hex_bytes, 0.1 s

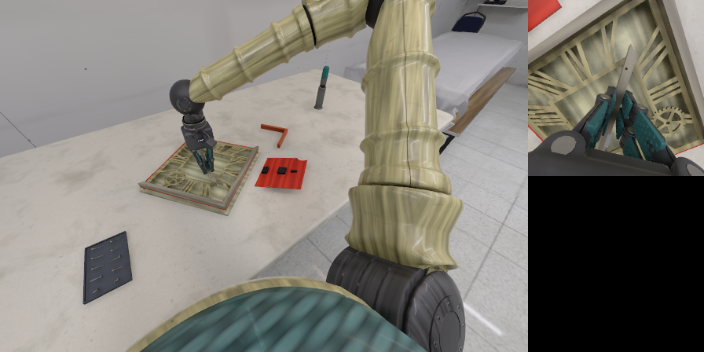R -197 446 500, 0 100 0, -89 0 -45, 12. Base. Head -37 45. Camera 1264, 0 71 71, 100 0 0

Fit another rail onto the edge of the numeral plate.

7CB81673B8027FF78CFF1800800800800800
